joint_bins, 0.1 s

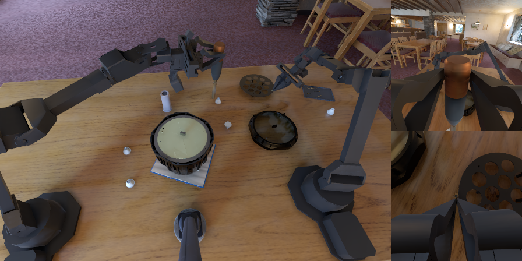R joints -11 38 71 28 84 49, 550 -468 59, -8 49 -87, 92 37 13, 2. L joints 54 25 59 70 30 110, 367 -122 381, 12 -99 -9, -99 -13 0, 31. Head -6 54. Camera -87 -8 659, 58 -6 -81, -11 -99 0

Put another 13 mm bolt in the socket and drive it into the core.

133 125 134 139 130 129 0 128 128 128 128 128 128 99 128 128
